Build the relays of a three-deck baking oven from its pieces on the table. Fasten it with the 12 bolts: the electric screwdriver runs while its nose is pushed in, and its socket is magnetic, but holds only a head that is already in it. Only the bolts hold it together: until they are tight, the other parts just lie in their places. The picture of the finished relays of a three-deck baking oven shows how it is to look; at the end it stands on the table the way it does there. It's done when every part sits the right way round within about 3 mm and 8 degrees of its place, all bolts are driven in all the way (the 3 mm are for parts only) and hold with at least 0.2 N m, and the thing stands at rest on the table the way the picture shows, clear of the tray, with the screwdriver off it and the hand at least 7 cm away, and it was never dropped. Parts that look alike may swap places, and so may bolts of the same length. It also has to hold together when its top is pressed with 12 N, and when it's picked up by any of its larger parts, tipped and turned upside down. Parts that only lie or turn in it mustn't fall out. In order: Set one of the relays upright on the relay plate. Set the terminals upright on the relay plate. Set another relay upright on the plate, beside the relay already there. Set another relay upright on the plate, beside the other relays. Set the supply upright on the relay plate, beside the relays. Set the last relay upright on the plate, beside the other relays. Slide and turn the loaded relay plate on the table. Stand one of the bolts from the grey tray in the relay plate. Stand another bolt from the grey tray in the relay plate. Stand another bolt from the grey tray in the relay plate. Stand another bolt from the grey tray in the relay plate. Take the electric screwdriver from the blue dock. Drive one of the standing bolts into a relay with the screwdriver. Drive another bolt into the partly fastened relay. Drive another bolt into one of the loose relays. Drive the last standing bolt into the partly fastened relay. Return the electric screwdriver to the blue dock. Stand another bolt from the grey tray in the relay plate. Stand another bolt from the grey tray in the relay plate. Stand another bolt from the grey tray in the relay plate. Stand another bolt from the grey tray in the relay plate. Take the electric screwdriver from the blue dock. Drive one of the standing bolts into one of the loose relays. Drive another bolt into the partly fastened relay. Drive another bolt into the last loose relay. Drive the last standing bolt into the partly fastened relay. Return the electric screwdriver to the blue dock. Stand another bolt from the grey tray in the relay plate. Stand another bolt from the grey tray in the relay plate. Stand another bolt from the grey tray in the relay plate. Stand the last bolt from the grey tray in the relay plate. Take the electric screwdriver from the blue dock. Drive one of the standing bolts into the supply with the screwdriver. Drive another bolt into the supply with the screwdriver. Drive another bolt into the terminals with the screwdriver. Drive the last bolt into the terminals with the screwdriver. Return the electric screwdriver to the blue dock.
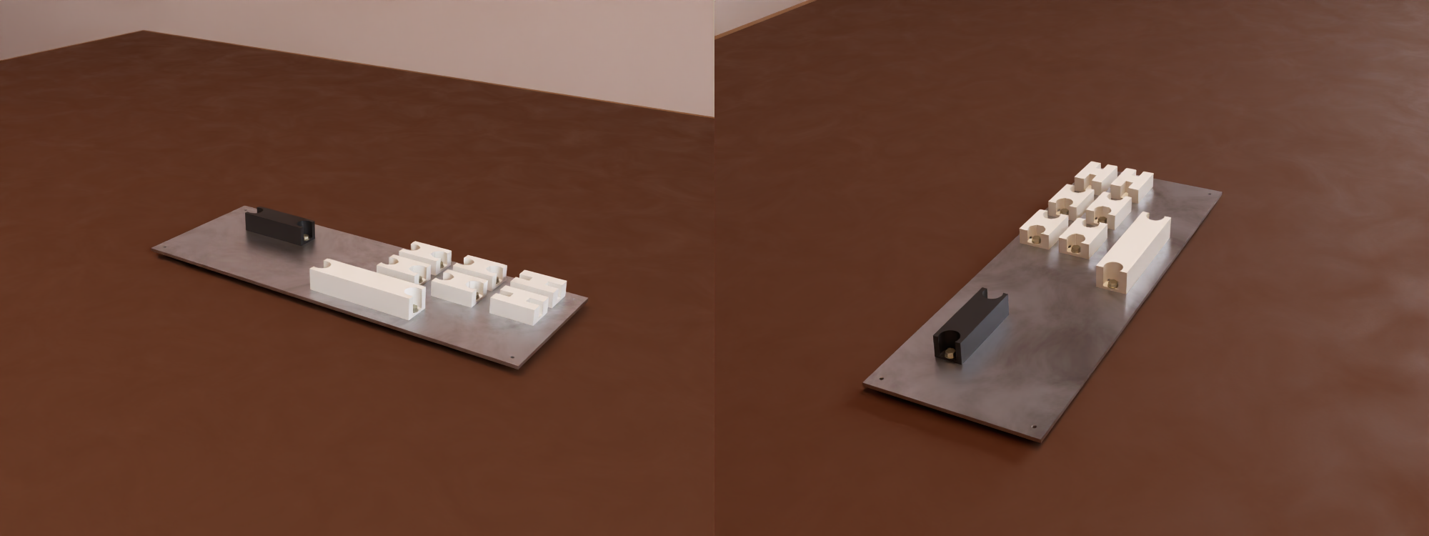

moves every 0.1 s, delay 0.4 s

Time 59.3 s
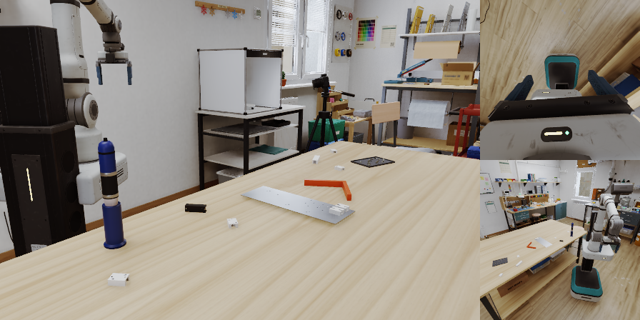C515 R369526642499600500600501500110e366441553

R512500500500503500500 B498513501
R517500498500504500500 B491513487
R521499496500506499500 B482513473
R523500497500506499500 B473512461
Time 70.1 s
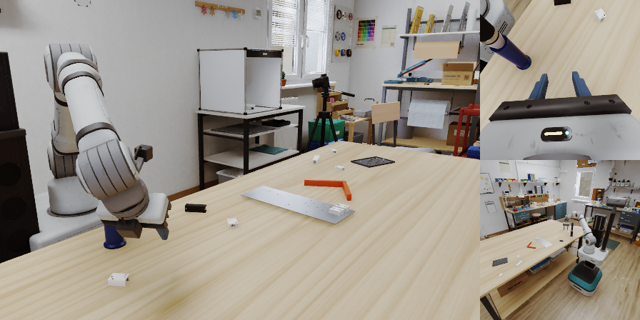C515 R452586414507574567599502488048e407509452

R497511494
R500508498
hold
hold
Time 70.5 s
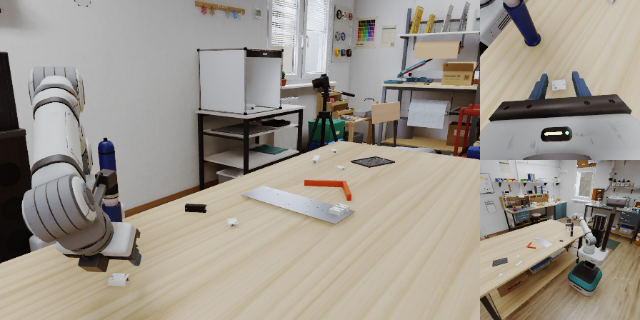C515 R442592402507571570600500491048e404520442

hold
hold
hold
hold
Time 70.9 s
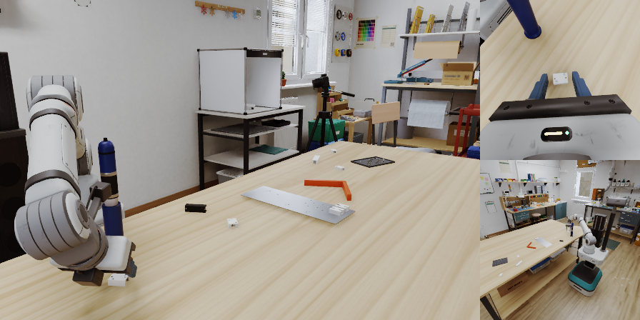C515 R441596400506571570600500491048e404523440

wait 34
R501502501
R501504501
R500506501
R500506501
R500505501
R500504501
hold
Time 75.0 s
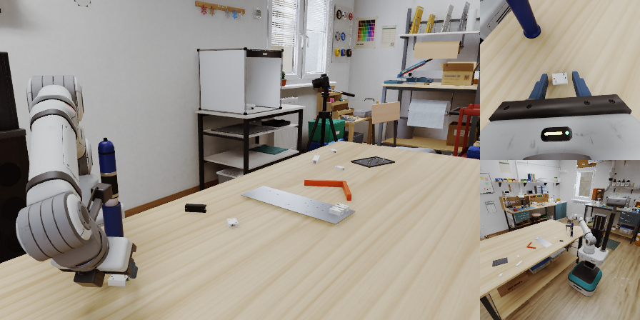C515 R442597400506571570600500491048e404523440

hold
R500500500500500500493
hold
hold
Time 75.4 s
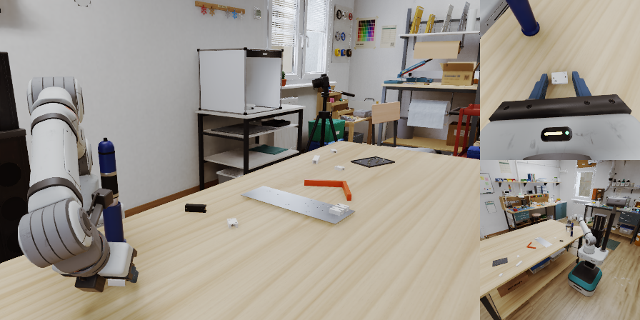C515 R442599401506571570600500491048e404524440

hold
R500499500500500500493
hold
R500500500500500500493
